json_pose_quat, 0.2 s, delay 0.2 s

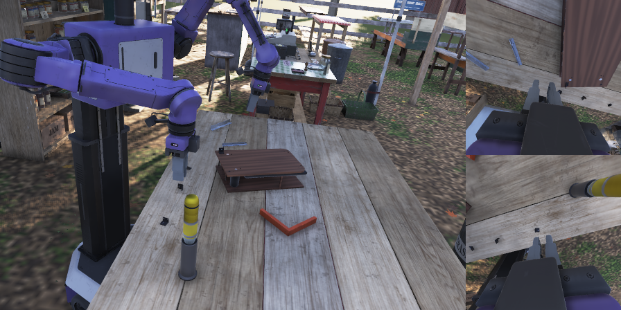R 493 -231 206, 0 0 -100, 36 -93 0, 13. L 391 325 234, -18 -7 -98, 54 -84 -3, 19. Base. Camera 1010 -873 685, -44 78 -45, 84 53 10
{"right": {"position": [0.493, -0.231, 0.206], "rotation": [0.000, -0.983, -0.183, 0.000], "gripper": 0.013}, "left": {"position": [0.391, 0.325, 0.234], "rotation": [0.011, 0.955, 0.281, -0.095], "gripper": 0.019}, "base": [0.000, 0.000, 0.000]}

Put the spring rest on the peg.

{"right": {"position": [0.494, -0.231, 0.206]}, "left": {"position": [0.345, 0.366, 0.157], "rotation": [0.008, 0.936, 0.348, -0.051], "gripper": 0.015}}
